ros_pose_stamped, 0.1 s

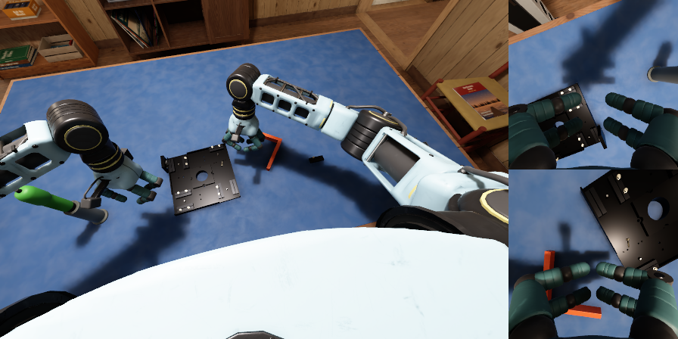R 454 -57 830, -20 9 -98, 44 90 -1, 6, tips 19 -11 109, 19 11 109, -19 11 109, -19 -11 109. L 329 233 902, -20 7 -98, 33 94 1, 26, tips 19 21 109, 19 -21 109, -19 -21 109, -19 21 109. Base. Camera 114 -13 1370, 43 -10 -90, -22 -97 0
right_pose: {position: {x: 0.4540, y: -0.0569, z: 0.8302}, orientation: {x: -0.227, y: -0.968, z: -0.022, w: 0.107}}
right_gripper: {position: 0.0061}
right_thumb: {thumb_x: 0.0186, thumb_y: -0.0113, thumb_z: 0.1090}
right_index: {index_x: 0.0186, index_y: 0.0110, index_z: 0.1089}
right_middle: {middle_x: -0.0186, middle_y: 0.0113, middle_z: 0.1093}
right_ring: {ring_x: -0.0186, ring_y: -0.0107, ring_z: 0.1089}
left_pose: {position: {x: 0.3291, y: 0.2330, z: 0.9018}, orientation: {x: -0.166, y: -0.981, z: -0.020, w: 0.103}}
left_gripper: {position: 0.0261}
left_thumb: {thumb_x: 0.0186, thumb_y: 0.0212, thumb_z: 0.1092}
left_index: {index_x: 0.0186, index_y: -0.0211, index_z: 0.1090}
left_middle: {middle_x: -0.0186, middle_y: -0.0212, middle_z: 0.1090}
left_ring: {ring_x: -0.0186, ring_y: 0.0211, ring_z: 0.1094}
base: {forward: 0.0000, left: 0.0000, turn_left: 0.000}

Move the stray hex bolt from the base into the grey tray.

right_pose: {position: {x: 0.4696, y: 0.0023, z: 0.8166}, orientation: {x: -0.113, y: -0.988, z: -0.013, w: 0.105}}
right_gripper: {position: 0.0058}
right_thumb: {thumb_x: 0.0186, thumb_y: -0.0114, thumb_z: 0.1091}
right_index: {index_x: 0.0186, index_y: 0.0106, index_z: 0.1092}
right_middle: {middle_x: -0.0186, middle_y: 0.0116, middle_z: 0.1090}
right_ring: {ring_x: -0.0186, ring_y: -0.0109, ring_z: 0.1090}
left_pose: {position: {x: 0.3291, y: 0.2330, z: 0.9017}, orientation: {x: -0.166, y: -0.981, z: -0.020, w: 0.103}}
left_gripper: {position: 0.0262}
left_thumb: {thumb_x: 0.0186, thumb_y: 0.0206, thumb_z: 0.1091}
left_index: {index_x: 0.0186, index_y: -0.0211, index_z: 0.1089}
left_middle: {middle_x: -0.0186, middle_y: -0.0212, middle_z: 0.1094}
left_ring: {ring_x: -0.0186, ring_y: 0.0213, ring_z: 0.1088}
base: {forward: -0.0001, left: -0.0002, turn_left: 0.000}
